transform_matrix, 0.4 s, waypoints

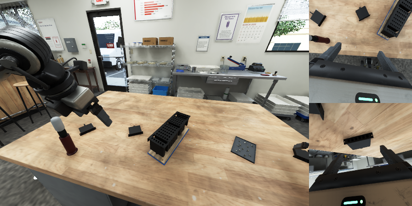R 602 -610 64, 62 -34 -71, 49 87 1, 110. L 347 280 288, 42 0 -91, -13 -99 -6, 108. Base. Camera 129 22 478, 87 22 -45, 24 -97 0
right matrix: -0.615 0.488 0.619 0.602 0.351 0.873 -0.339 -0.610 -0.706 0.008 -0.708 0.064; gripper: 0.110
left matrix: 0.898 -0.125 0.423 0.347 -0.138 -0.990 -0.001 0.280 0.419 -0.057 -0.906 0.288; gripper: 0.108
base: 0.000 0.000 0.000

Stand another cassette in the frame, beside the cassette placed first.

right matrix: -0.615 0.488 0.619 0.599 0.350 0.873 -0.339 -0.609 -0.706 0.008 -0.708 0.049; gripper: 0.106
